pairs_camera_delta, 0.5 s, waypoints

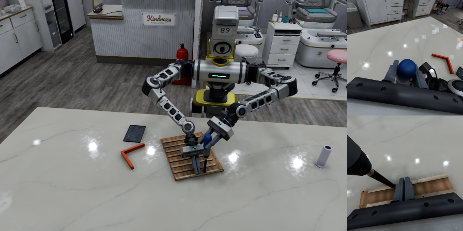R 111 259 1230, 19 96 -21, -97 14 -22, 2. L 134 123 1134, -71 70 -10, -56 -47 68, 34. Base. Camera 940, 0 -82 -57

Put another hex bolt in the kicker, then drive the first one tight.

R: position x=-1 y=+4 z=+3 rotation rx=+0.6 ry=+0.0 rz=+0.2 grip=+4 | L: position x=+0 y=+5 z=+1 rotation rx=+0.0 ry=+0.2 rz=-0.3 grip=-34 | base forward=+0 left=+0 turn_left=+0.0
